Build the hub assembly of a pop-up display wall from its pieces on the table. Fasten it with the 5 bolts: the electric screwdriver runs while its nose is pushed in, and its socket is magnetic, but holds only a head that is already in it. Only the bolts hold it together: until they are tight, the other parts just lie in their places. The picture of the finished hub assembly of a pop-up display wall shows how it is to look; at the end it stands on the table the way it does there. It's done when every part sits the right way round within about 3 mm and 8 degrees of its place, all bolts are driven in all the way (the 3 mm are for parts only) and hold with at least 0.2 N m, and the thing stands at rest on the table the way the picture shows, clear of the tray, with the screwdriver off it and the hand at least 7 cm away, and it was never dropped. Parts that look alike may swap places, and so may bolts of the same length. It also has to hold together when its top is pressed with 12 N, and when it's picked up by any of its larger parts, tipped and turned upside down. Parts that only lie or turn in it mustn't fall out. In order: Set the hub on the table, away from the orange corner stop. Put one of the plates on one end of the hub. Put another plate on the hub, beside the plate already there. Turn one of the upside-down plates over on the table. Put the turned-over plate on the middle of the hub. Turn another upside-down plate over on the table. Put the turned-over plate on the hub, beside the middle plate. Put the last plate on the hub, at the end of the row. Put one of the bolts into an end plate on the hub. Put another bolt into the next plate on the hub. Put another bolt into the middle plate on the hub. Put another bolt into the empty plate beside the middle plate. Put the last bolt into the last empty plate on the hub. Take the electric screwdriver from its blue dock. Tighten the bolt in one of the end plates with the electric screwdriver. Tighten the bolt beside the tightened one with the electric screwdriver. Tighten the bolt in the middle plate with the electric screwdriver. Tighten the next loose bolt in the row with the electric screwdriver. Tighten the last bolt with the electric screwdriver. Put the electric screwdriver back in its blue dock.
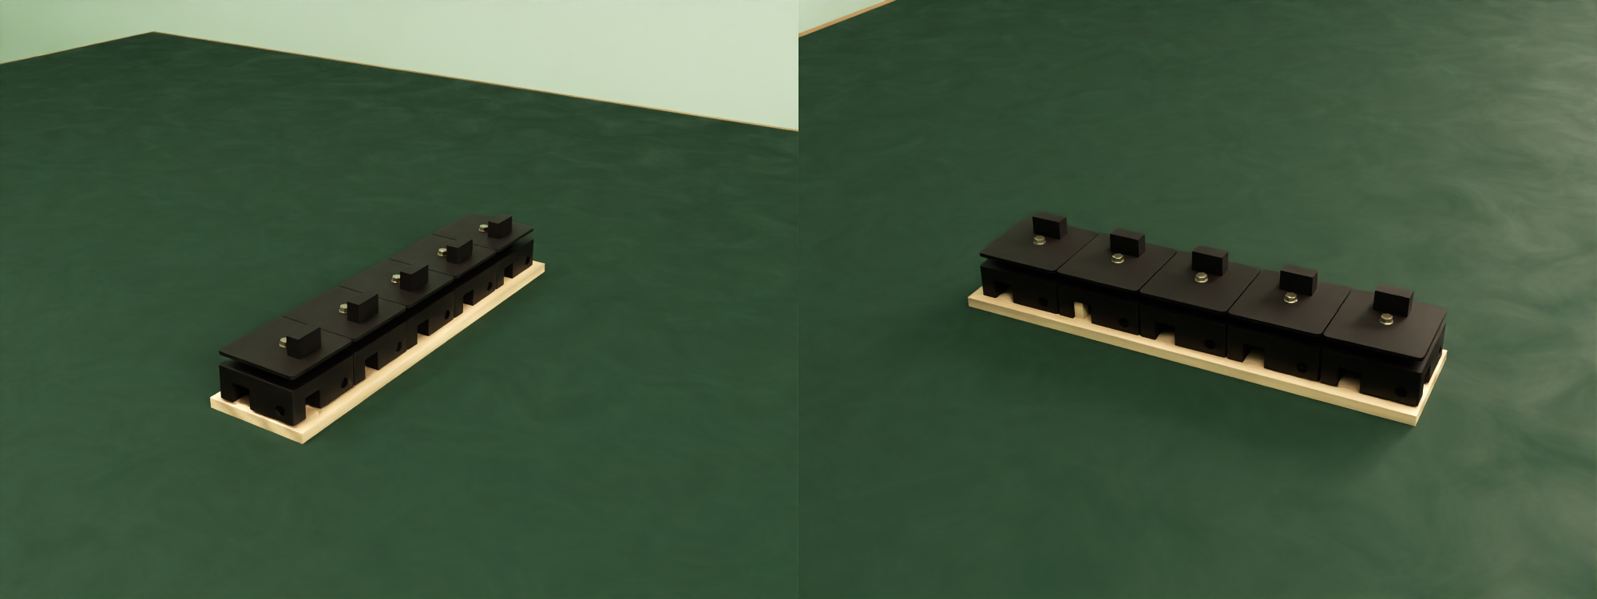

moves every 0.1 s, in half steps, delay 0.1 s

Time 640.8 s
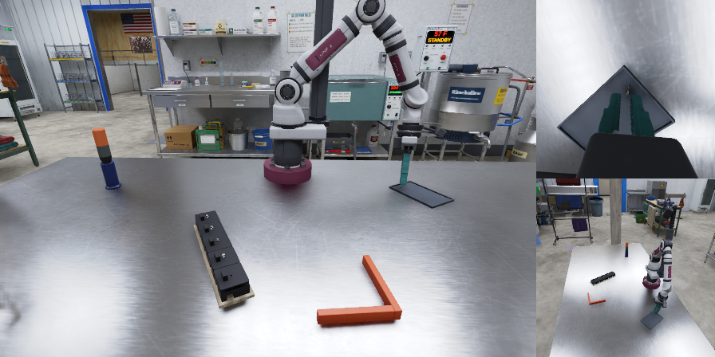C523 R608588438498598480541519589011

R500504500
R502508500500498500500
R502508500
R500508500
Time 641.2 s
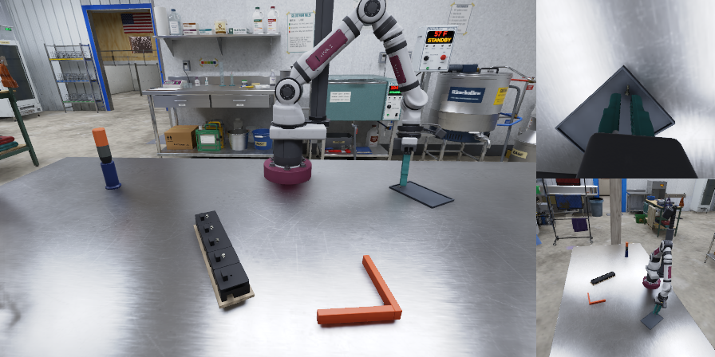C523 R608589438499598480541519589011

R500508500
R500508500
R500506500
R500506500
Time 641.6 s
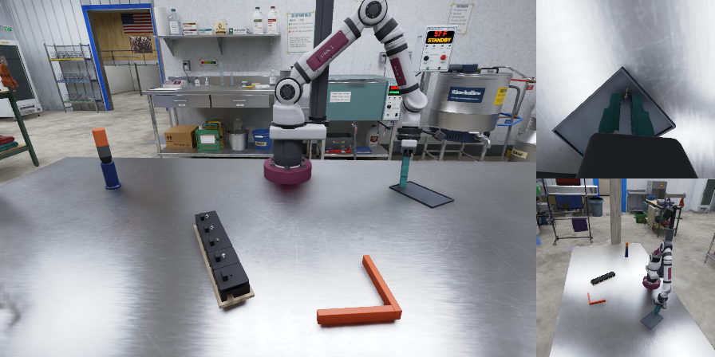C523 R608591438498598480541519589011

hold
R500506500
R500506500500500500489
R500500500
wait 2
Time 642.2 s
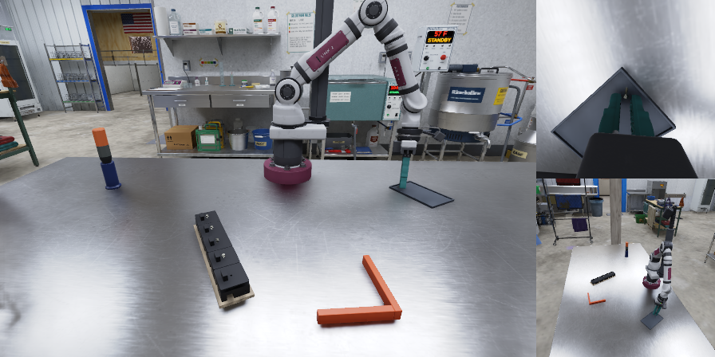C523 R608590438499598480541519589007

hold
hold
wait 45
R498492498
R496476497
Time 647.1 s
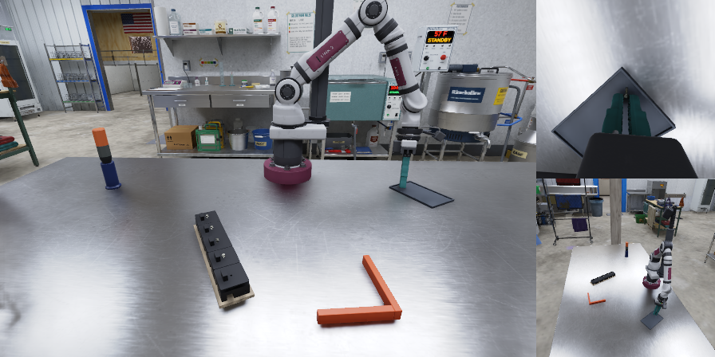C523 R608590438498598480541519589006

R486464484494508499500
R469464461486516498500
R456470441478524499500
R449476430474528498500
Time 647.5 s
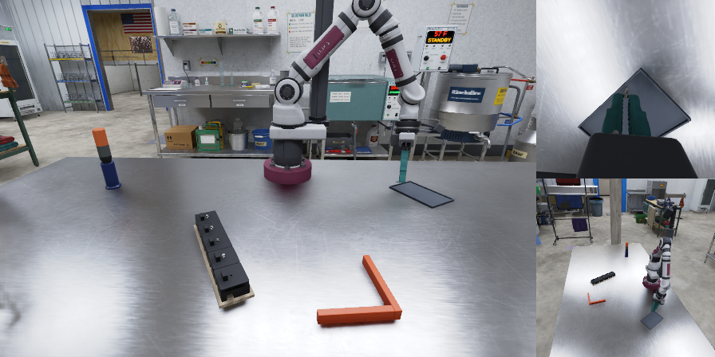C523 R602583431498596472550525583006

R446478426472530498500
R442480425472530498500
R439482427472530500500
R439486427472530500500
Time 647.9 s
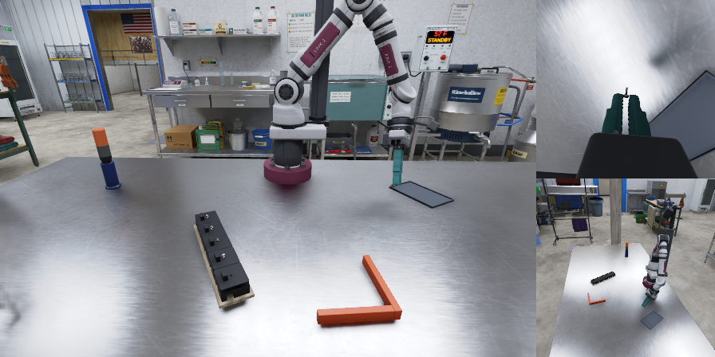C523 R592579417493590458565537567006

R437488429472530498500
R437486431470530498500
R437486433470530498500
R434486434472530498500
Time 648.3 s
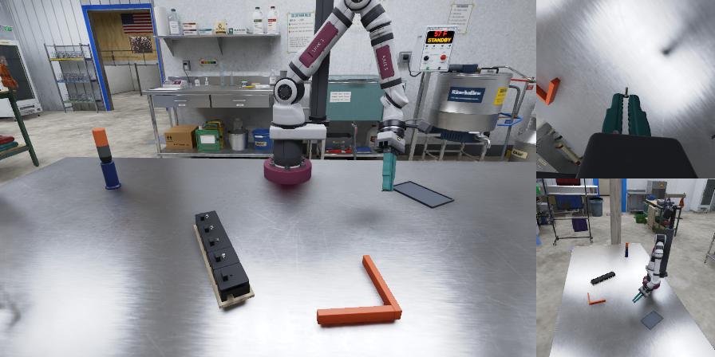C523 R577576401482579442579547540006

R432486434472530498500
R430486434472530498500
R430488438472530498500
R431488442470530498500
